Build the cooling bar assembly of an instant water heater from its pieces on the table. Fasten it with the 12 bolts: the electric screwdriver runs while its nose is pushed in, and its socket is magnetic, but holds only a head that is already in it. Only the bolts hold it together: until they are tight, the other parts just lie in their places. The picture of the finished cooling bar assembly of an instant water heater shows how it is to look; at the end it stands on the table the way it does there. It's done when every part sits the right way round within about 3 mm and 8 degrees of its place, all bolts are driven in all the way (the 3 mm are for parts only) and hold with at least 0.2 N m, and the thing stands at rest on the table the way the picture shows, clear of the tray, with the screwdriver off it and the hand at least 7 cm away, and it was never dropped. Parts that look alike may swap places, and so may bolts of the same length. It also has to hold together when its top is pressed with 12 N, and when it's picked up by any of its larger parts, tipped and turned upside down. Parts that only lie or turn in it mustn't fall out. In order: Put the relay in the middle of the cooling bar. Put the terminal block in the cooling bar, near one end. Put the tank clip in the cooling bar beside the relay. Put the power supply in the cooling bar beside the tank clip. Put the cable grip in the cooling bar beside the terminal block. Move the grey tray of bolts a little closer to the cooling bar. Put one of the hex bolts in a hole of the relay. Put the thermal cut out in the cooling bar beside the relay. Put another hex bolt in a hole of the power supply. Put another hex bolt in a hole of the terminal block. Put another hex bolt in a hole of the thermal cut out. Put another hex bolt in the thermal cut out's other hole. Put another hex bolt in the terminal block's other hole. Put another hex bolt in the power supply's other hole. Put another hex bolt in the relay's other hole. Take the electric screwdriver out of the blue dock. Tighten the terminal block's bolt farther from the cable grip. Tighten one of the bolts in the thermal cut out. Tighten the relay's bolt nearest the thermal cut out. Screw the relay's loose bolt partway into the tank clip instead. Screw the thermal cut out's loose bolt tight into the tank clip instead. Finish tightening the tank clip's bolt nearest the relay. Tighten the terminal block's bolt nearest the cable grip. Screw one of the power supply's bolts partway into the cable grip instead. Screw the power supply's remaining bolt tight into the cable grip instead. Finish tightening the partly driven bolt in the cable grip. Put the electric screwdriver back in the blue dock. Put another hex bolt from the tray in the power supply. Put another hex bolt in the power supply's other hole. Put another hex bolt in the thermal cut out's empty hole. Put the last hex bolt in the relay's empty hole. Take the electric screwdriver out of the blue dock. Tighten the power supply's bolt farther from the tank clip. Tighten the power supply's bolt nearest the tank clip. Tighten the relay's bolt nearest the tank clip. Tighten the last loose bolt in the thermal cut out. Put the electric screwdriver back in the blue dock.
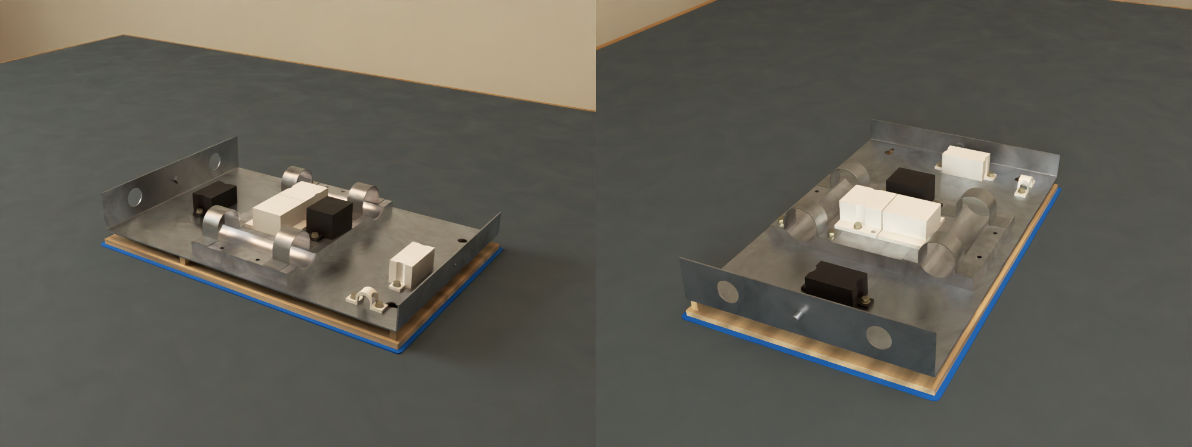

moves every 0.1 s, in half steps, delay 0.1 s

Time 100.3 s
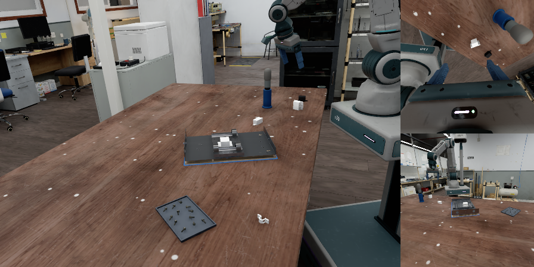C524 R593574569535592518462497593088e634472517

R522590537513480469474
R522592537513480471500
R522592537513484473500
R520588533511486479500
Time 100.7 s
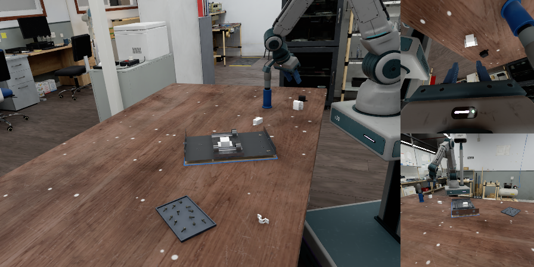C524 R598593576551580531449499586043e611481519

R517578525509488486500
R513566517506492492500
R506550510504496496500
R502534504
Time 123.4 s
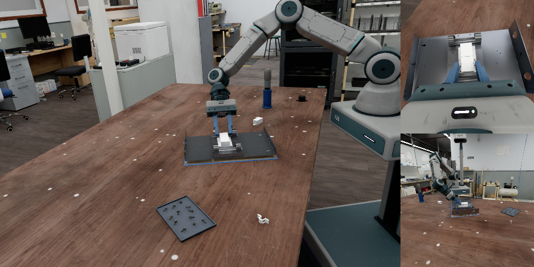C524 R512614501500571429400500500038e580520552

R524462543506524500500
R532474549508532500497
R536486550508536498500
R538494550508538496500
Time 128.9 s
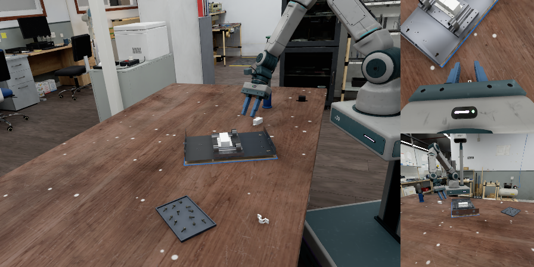C524 R539612537461584462431500572033e614492557

R525498525523500475500
R525500527525500475500
R525502525527500473500
R525504523527500473500
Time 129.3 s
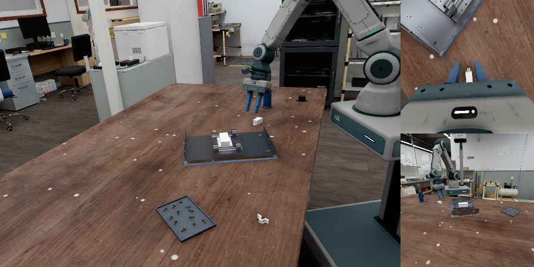C524 R544611542476594477431500572033e610486540

R527504527527500473500
R531504531525500475500
R525516525519500481500
R515530515511500487500
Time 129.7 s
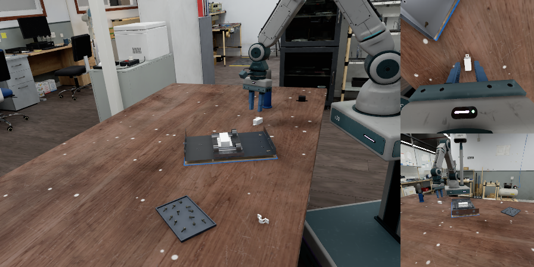C524 R550611548494600494431500572033e605485528

R506534508506500494500
R504526502
R502514500
R500506500
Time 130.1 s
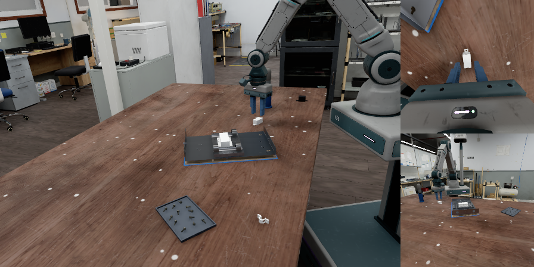C524 R552617550500600500431500572033e600488527

hold
hold
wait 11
R500502500
R500512500
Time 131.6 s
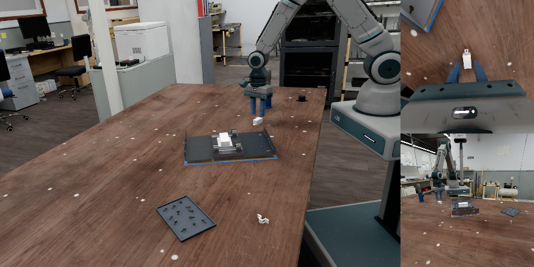C524 R552618550500600500431500572033e600489527

R500524500
R500526500
R500520500
R500516500
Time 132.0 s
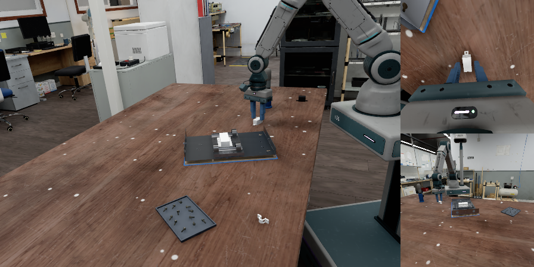C524 R552622550500600500431500572033e597491528

R502514500
R500510500
R500502500
hold
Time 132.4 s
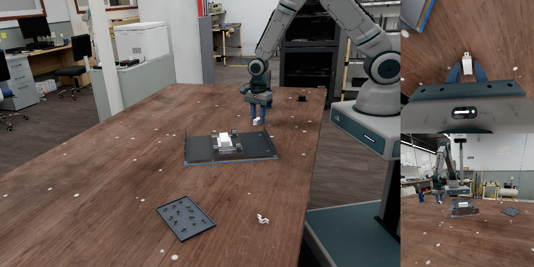C524 R552625550500600500431500572033e596492529

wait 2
R500500500500500500494
hold
R500500500500500500494
hold
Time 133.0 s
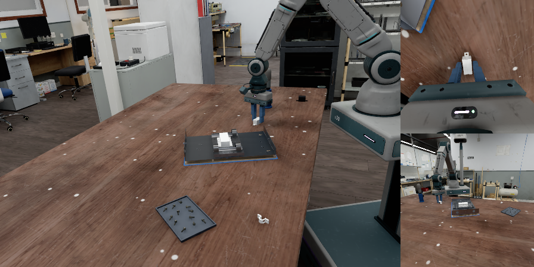C524 R552625550500600500431500572027e596492529

R500500500500500500494
hold
hold
R500490500
R500478500500500500494
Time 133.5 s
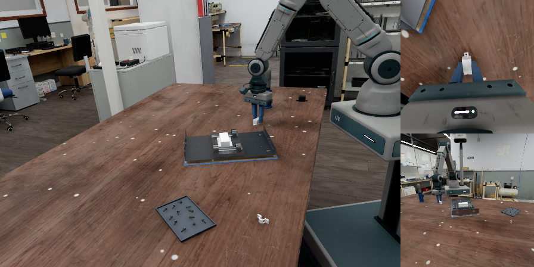C524 R552625550500600500431500572019e596492529

R502474500
R502480500
R500490500
hold
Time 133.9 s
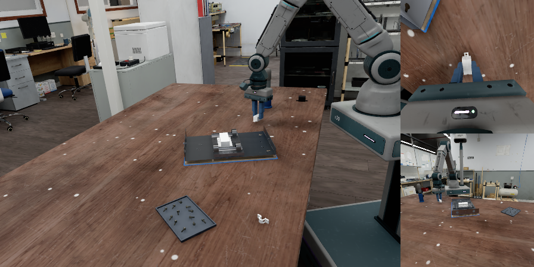C524 R552620550500600500431500572019e598490528

hold
hold
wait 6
R500494498
R500482492500496500500
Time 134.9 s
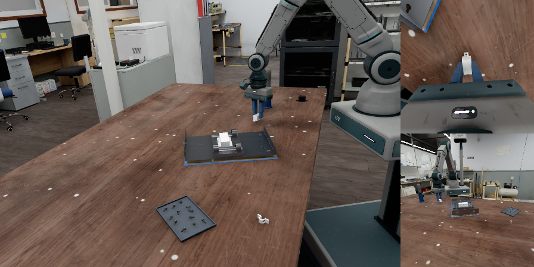C524 R552620550500600500431500572019e599490528

R497472480500490500500
R494476454500478498500
R491484430500470498500
R490490418500464500500
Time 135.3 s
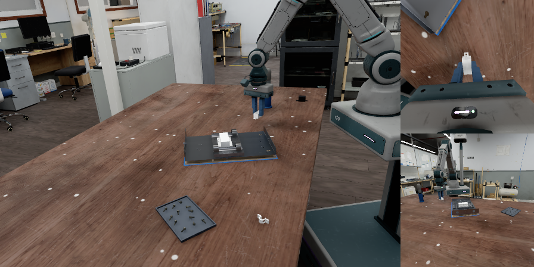C524 R551615543500600500423500564019e601487525

R490490414500462500500
R490492412500462500500
R488494410500464500500e502496462
R490492410498462500500
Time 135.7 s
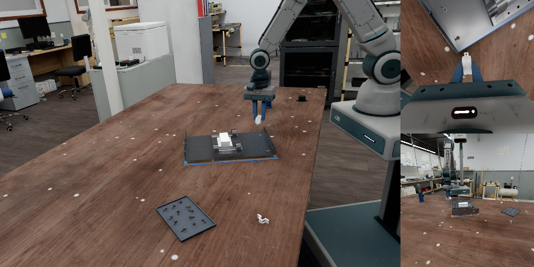C524 R549613525500600500409500540019e603486518

R490492408498462500500
R488492406500464500500
R485494405500466500500
R488498412498470500500
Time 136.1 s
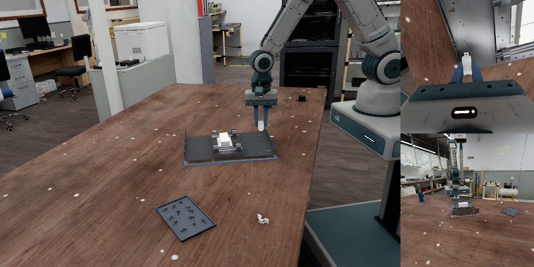C524 R546612505500600500401500514019e602485511

R493508428498478500500
R494522452500486500500
R495532476
R498530492
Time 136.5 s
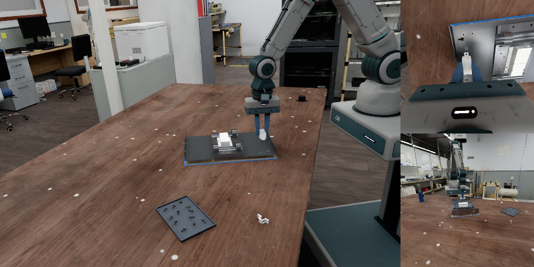C524 R545615491500600500400500500019e600488505

R500522498
R502512500
hold
hold
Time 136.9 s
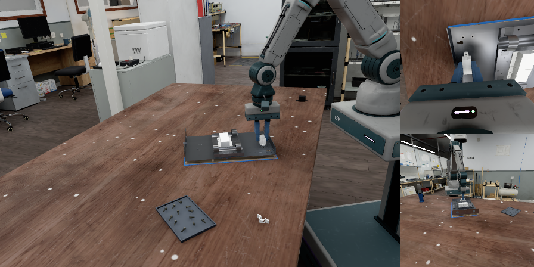C524 R545619491500600500400500500019e596490504

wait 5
R500504500
R500508498
R500508498
R500506500
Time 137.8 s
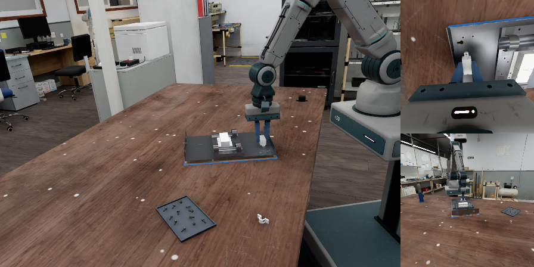C524 R545620491500600500400500500019e596491504

R500504500
R500504500
R500504500
R500504500
